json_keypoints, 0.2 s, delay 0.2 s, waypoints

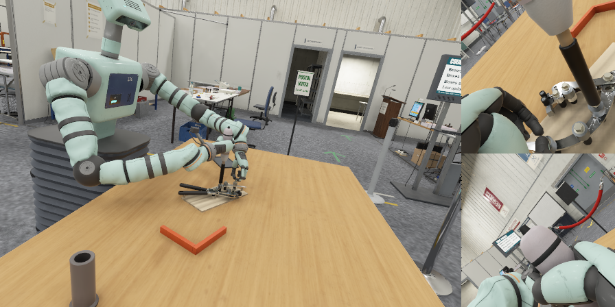R 561 -8 207, -10 99 11, 99 9 8, 0, tips 31 55 86, 16 28 62, 5 28 61. L 613 -11 44, -16 -16 -97, -71 70 0, 0, tips 15 -31 90, 16 -48 92, 5 -36 62. Base. Camera 739 -945 449, -16 94 -30, 97 21 14
{"right": {"points": [572.4, -127.0, 193.9, 551.1, -9.2, 206.4, 570.9, -7.4, 207.9], "thumb": [30.5, 55.0, 85.6], "index": [16.2, 28.4, 61.7], "middle": [4.8, 27.6, 60.8]}, "left": {"points": [632.0, 8.0, 161.1, 606.1, -3.9, 44.1, 620.3, -18.0, 44.1], "thumb": [14.6, -31.3, 90.3], "index": [15.6, -47.5, 91.8], "middle": [5.4, -36.1, 62.3]}, "base": [0.0, 0.0, 0.000]}

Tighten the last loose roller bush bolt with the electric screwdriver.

{"right": {"points": [572.1, -126.8, 191.0, 550.9, -9.0, 203.7, 570.8, -7.2, 205.1], "thumb": [28.5, 62.0, 80.6], "index": [17.3, 36.4, 42.7], "middle": [5.0, 38.6, 45.8]}, "left": {"points": [631.9, 9.0, 160.9, 605.4, -3.6, 44.1, 620.1, -18.0, 44.1], "thumb": [14.3, -31.8, 90.0], "index": [15.3, -47.4, 92.3], "middle": [5.4, -36.2, 62.4]}, "base": [0.2, 0.7, 0.000]}
